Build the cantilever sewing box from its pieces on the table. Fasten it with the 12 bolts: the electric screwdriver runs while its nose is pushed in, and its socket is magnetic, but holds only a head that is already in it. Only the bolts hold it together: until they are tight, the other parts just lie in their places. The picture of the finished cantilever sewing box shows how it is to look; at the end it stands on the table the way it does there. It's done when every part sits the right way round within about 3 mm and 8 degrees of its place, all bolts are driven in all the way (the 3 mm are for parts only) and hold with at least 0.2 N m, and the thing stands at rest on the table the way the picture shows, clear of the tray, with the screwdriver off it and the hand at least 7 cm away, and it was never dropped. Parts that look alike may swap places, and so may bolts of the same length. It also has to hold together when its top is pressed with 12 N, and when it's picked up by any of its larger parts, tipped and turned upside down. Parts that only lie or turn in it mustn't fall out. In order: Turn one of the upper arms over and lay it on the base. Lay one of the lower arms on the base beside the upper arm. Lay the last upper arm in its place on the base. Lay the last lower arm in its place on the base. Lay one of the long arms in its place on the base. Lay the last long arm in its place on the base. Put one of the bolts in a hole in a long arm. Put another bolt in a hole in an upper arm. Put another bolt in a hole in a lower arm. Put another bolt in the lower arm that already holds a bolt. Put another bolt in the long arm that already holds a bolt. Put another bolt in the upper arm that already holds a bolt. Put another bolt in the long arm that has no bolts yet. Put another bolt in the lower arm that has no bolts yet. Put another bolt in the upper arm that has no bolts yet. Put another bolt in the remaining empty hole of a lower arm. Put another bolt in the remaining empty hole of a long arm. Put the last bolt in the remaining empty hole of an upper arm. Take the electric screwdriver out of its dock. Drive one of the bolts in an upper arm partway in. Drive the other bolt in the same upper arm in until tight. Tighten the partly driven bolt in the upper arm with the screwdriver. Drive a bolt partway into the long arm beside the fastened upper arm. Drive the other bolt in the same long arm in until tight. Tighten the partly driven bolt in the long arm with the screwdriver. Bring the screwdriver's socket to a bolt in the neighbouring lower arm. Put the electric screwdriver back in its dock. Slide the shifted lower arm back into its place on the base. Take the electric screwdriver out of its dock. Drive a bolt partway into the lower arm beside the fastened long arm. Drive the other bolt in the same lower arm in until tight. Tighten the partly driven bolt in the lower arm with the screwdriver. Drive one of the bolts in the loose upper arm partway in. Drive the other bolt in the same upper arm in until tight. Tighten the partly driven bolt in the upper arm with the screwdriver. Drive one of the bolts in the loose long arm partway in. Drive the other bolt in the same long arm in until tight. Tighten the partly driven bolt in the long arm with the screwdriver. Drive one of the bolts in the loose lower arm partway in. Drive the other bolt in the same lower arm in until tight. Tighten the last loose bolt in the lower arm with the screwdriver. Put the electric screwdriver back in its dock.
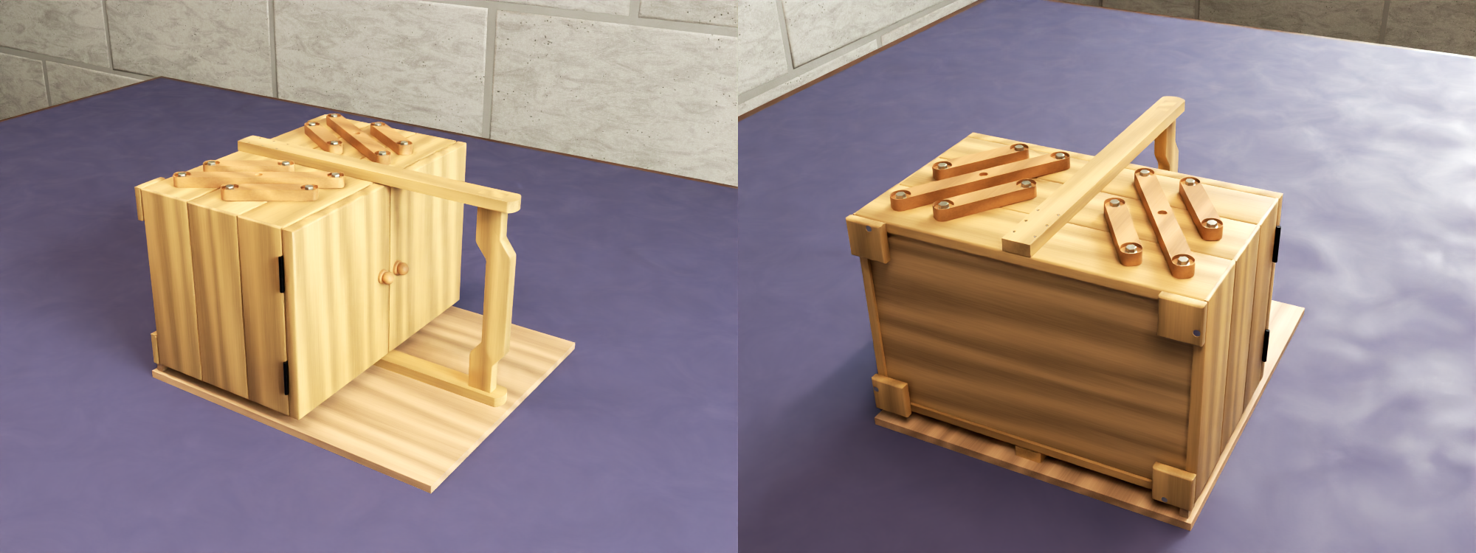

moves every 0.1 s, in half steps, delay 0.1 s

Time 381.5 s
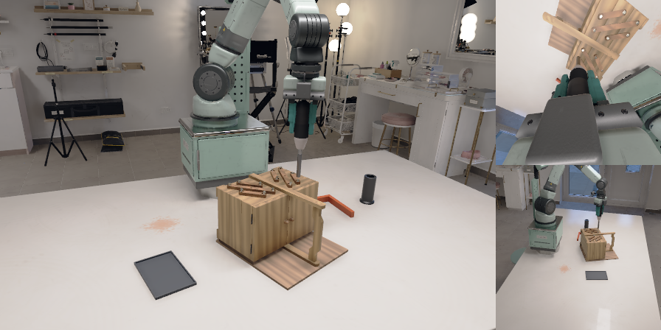C520 R530560467500600499402500519035e511460535

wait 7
R501502504
R501504506
R502504508
R502504510
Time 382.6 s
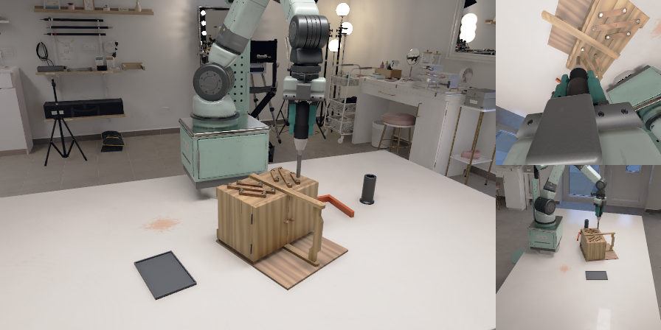C520 R530561468500600499402500519035e511459535

R502506510
R502506508
R501504506
R501504504
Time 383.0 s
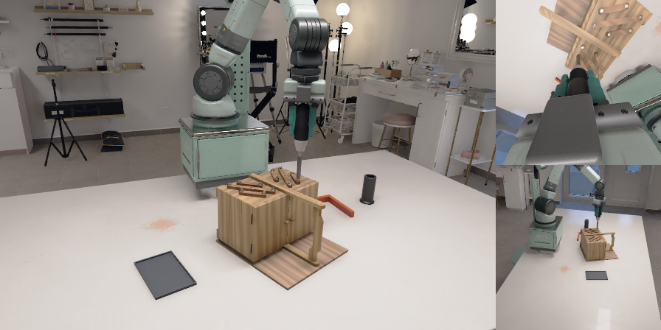C520 R530563470500600500402500519035e511459536

R498504500
R498504500
R500502500
R500504500
